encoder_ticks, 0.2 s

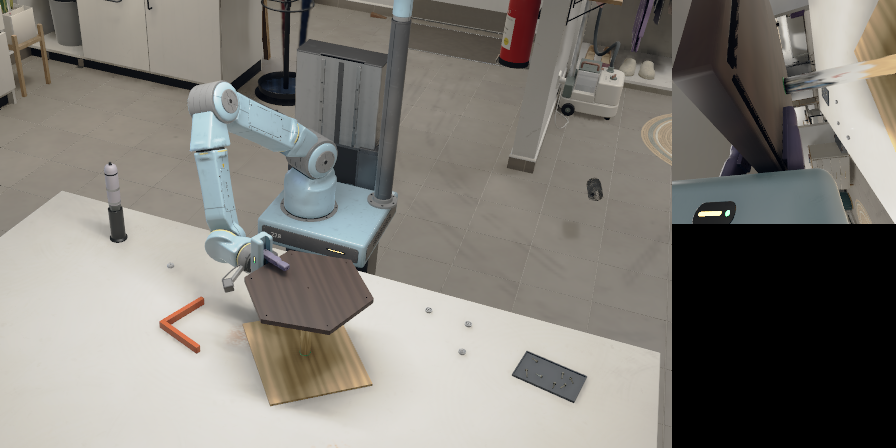R joints 28 49 32 118 77 75 82, 573 144 185, 36 93 0, -1 0 -100, 28. Torso joints 463. Base. Camera 1852 692 1266, -79 -27 -56, -36 93 6
2371,2602,2407,3391,2919,2906,2983,28,463,0,0,2048

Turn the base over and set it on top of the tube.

2374,2607,2407,3392,2915,2909,2978,30,463,0,0,2048
